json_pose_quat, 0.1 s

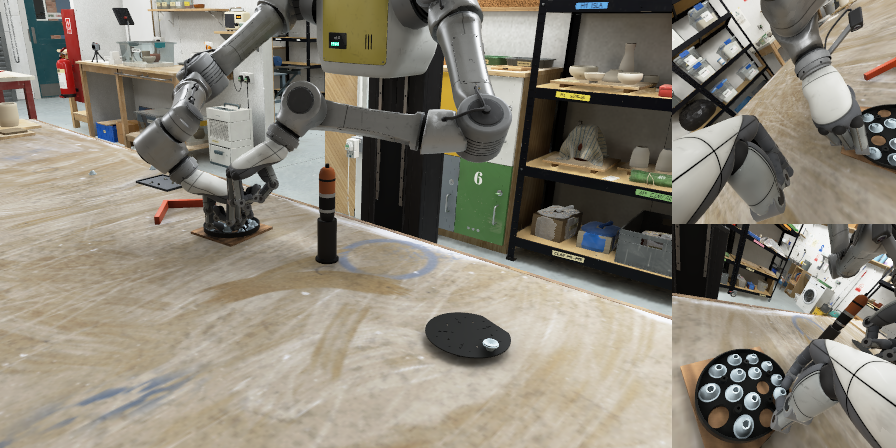R 574 35 24, -12 -2 -99, -59 81 6, 3, tips 17 37 122, 18 65 124, 7 47 74, -11 44 65. L 609 163 104, 0 0 -100, -91 42 0, 0, tips 22 -48 87, 19 -51 134, 7 -48 80, -11 -43 71. Base. Camera 1237 966 457, -69 -63 -35, -68 74 1
{"right": {"position": [0.574, 0.035, 0.024], "rotation": [0.061, 0.311, -0.948, -0.010], "gripper": 0.003, "thumb": [0.017, 0.037, 0.122], "index": [0.018, 0.065, 0.124], "middle": [0.007, 0.047, 0.074], "ring": [-0.011, 0.044, 0.065]}, "left": {"position": [0.609, 0.163, 0.104], "rotation": [0.001, -0.538, 0.843, -0.001], "gripper": 0.000, "thumb": [0.022, -0.048, 0.087], "index": [0.019, -0.051, 0.134], "middle": [0.007, -0.048, 0.080], "ring": [-0.011, -0.043, 0.071]}, "base": [0.000, 0.000, 0.000]}

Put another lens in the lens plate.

{"right": {"position": [0.574, 0.035, 0.021], "rotation": [0.059, 0.311, -0.948, -0.018], "gripper": 0.001, "thumb": [0.017, 0.040, 0.121], "index": [0.019, 0.062, 0.123]}, "left": {"index": [0.018, -0.052, 0.135], "middle": [0.007, -0.047, 0.080], "ring": [-0.010, -0.043, 0.071]}}
